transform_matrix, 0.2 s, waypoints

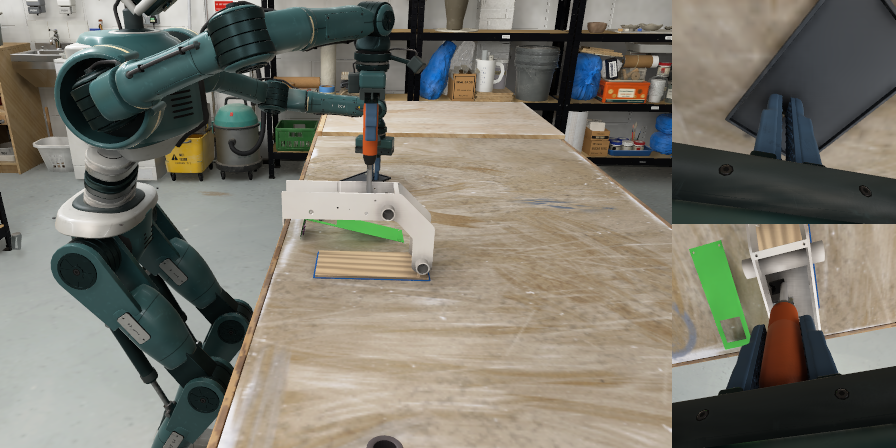R 515 -116 291, 0 0 -100, 0 -100 0, 29. L 544 457 15, 0 0 -100, -97 22 0, 6. Base. Camera 488 -1218 560, -3 92 -39, 100 4 0
right matrix: 1.000 -0.003 -0.002 0.515 -0.003 -1.000 -0.002 -0.116 -0.002 0.002 -1.000 0.291; gripper: 0.029
left matrix: -0.224 -0.975 -0.001 0.544 -0.975 0.224 0.002 0.457 -0.001 0.002 -1.000 0.015; gripper: 0.006
base: 0.000 0.000 0.000

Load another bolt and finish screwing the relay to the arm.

right matrix: 1.000 -0.004 -0.003 0.517 -0.004 -1.000 -0.002 -0.116 -0.003 0.002 -1.000 0.285; gripper: 0.000
left matrix: -0.224 -0.975 -0.003 0.544 -0.975 0.224 0.002 0.458 -0.001 0.004 -1.000 0.015; gripper: 0.000
